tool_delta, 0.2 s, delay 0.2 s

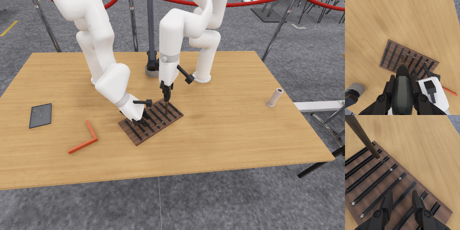R -95 695 546, 60 80 -5, -8 0 -100, 39. L 9 517 592, 0 100 2, -43 2 -90, 30. Camera 1514, 4 77 64, 100 -6 0

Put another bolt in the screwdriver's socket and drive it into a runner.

R490499515500500499500 L507494524500500500470
